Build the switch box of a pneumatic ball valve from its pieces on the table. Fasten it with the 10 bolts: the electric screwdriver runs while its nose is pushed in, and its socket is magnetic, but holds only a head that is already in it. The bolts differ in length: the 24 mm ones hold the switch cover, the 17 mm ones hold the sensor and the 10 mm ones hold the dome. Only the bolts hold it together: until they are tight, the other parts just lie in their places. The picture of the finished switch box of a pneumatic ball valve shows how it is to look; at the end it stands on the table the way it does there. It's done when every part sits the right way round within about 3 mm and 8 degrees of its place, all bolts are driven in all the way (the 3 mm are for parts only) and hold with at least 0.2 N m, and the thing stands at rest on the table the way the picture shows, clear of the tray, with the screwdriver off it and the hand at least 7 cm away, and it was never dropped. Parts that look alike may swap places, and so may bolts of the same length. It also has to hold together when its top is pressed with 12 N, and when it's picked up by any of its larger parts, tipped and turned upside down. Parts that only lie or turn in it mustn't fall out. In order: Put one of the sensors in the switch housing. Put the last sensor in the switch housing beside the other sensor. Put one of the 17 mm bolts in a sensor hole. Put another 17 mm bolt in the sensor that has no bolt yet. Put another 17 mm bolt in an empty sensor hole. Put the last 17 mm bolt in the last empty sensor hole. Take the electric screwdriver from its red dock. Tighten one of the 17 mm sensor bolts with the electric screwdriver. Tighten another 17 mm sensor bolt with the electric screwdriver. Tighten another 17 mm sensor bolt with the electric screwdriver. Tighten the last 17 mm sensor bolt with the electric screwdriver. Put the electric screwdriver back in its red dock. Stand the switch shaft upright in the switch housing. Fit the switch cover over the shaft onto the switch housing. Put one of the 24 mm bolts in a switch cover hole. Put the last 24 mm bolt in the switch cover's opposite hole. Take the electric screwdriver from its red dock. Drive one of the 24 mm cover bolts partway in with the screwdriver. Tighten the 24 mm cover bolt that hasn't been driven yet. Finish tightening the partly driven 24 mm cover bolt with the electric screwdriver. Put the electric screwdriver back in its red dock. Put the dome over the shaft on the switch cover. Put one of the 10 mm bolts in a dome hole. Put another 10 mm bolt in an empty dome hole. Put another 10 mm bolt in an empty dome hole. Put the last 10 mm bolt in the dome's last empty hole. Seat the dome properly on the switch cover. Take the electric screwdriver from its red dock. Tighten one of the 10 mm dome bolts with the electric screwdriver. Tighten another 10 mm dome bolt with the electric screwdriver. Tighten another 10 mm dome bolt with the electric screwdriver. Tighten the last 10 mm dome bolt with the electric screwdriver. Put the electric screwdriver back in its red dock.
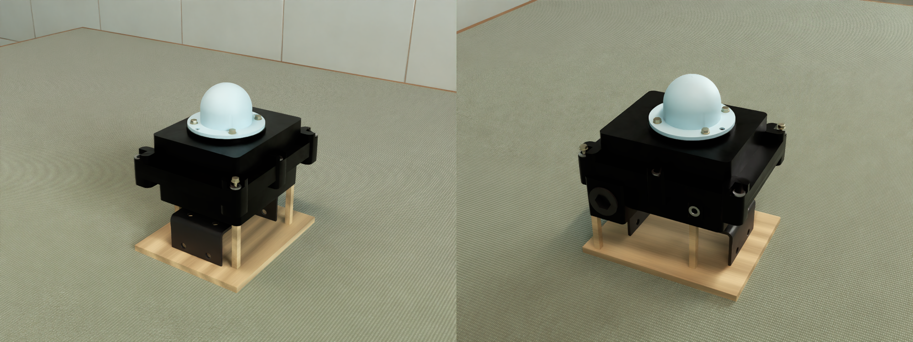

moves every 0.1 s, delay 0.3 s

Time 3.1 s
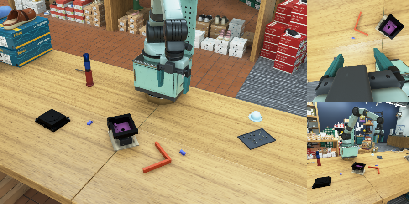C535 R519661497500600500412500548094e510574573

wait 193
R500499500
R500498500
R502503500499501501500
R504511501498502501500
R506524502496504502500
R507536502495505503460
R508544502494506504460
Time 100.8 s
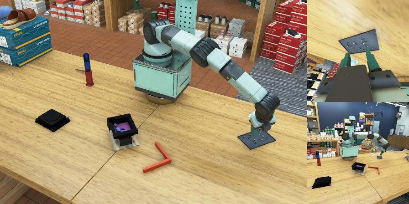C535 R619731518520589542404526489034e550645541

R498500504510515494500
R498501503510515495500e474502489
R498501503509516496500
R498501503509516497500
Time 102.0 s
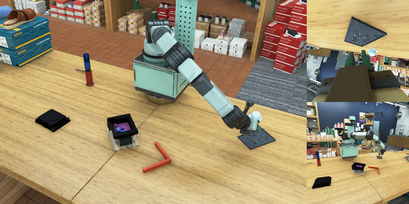C535 R617732522565563543429531563024e522645530

R496506501509516501500
R496508502509515502500
R496510502509515503500
R497512502509515503500
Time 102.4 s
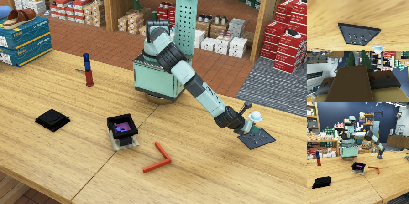C535 R615733522574558534447520582024e515646529

R497511500508513502500
R497509500507511502500
R498506501505508502500
hold
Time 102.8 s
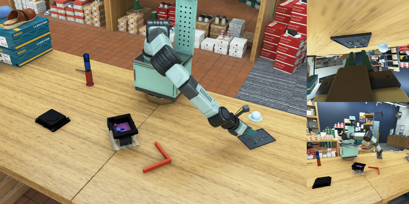C535 R614738523578557525466506594024e511649529

R500501500501502500500
hold
R500500500500500500500
hold
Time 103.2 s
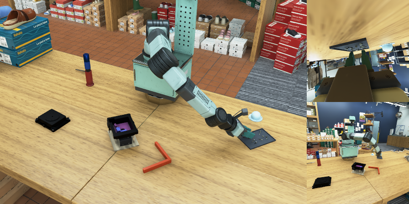C535 R613740523579558521475500597024e509651529

hold
hold
hold
hold
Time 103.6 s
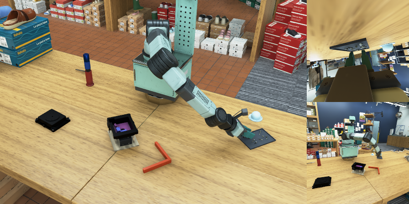C535 R613740523579557520475500597024e509651529

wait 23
R500500500500500500488
R500502500500501500500
R501504500
R501505500500502500500
R502507500500503500500
R501507500
R501506500499501500500
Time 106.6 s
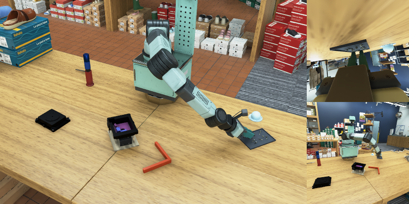C535 R613741523580557519476500597012e509651529

R500505500
R500504501
hold
hold
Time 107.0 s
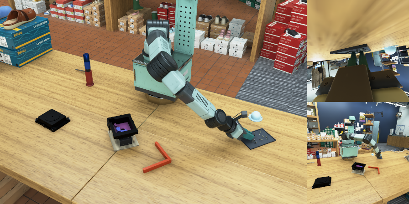C535 R614744523580558517479501598012e509654529

hold
hold
hold
hold
R500501500
hold
R500501500500500500488
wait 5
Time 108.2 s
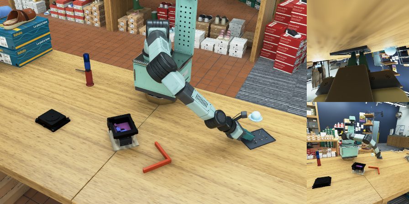C535 R614744523580557517479501598006e508655529

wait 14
R500500499
R500498500500500501500
R498493500500500502500
R494484500500499503500
R488475499499498505500
R482467500498498508500
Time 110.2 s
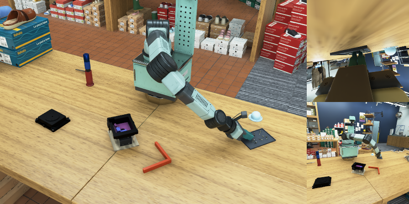C535 R614743523580558517479500598006e509653529

R477463500497497511500
R471464498497496513500
R464470495497496514500
R458480493497496513500
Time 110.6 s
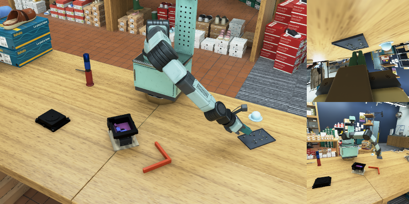C535 R608732523574565517477501597006e510632531

R452489493496496513500
R447495494496496514500e498470516
R443498494496496514500
R443501495496496514500
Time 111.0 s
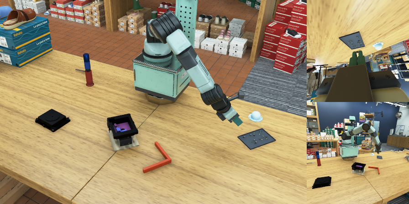C535 R591721520559579517472501596006e513610540

R443502496496496514500
R445503496496496513500
R444502496495496513500
R443501497495496514500
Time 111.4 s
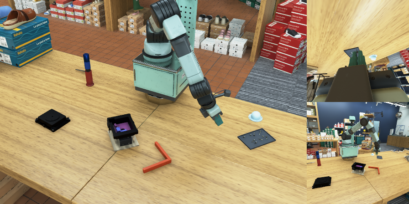C535 R567720518541590514466501594006e511600546

R444500497495496514500
R442501498494496513500
R445502499494496513500
R443502499494496513500
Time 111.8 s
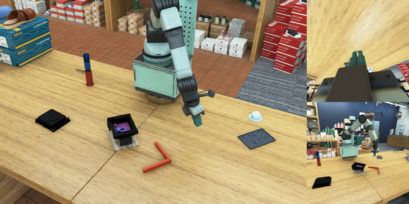C535 R543721517522597509461500592006e511593550

R444501499494496513500
R443501500494496513500
R443500501494496513500
R444499502493497513500
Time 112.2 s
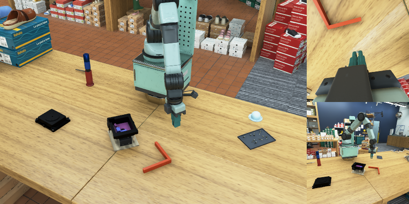C535 R519721516504600501456501590006e511590554

R444499503493497513500
R445500504493496513500
R446501505493496513500
R448502506493496513500
